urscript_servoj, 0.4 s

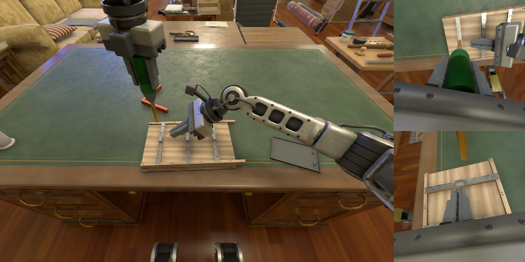R joints 54 25 -68 90 -87 53 -46, 438 68 75, -4 79 -61, 100 5 0, 2. L joints 107 32 -94 94 -75 94 43, 455 120 246, 0 -1 -100, -31 -95 1, 37. Torso joints 356. Base. Head 0 50. Camera 117 0 465, 64 0 -77, 0 -100 0
servoj([0.9431, 0.4384, -1.1921, 1.5738, -1.5145, 0.9271, -0.8093]) # right
rq_move(251) # right
servoj([1.8726, 0.5607, -1.6363, 1.6333, -1.3082, 1.6453, 0.7559]) # left
rq_move(168) # left
set_torso([0.356])
set_base([0.000, 0.000, 0.0000])
set_head([-0.0017, 0.8723])

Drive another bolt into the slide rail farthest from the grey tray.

servoj([0.8264, 0.4069, -1.0432, 1.4776, -1.2563, 0.9488, -1.1320]) # right
rq_move(255) # right
servoj([1.9278, 0.6082, -1.5951, 1.7551, -1.2441, 1.6899, 0.8454]) # left
rq_move(255) # left
set_head([-0.0006, 0.8723])
